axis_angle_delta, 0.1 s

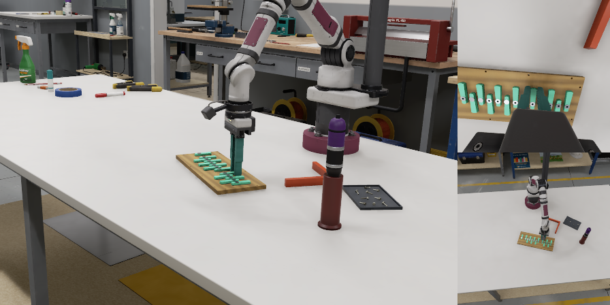R 431 43 785, 0 -2 -100, 33 94 -2, 13. Camera 1346 1030 1213, -64 -71 -27, -75 66 2

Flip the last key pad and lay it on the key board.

position: 0.0 0.0 0.0; rotation: -0.35 -0.92 -0.17 0.1; gripper: 2.4
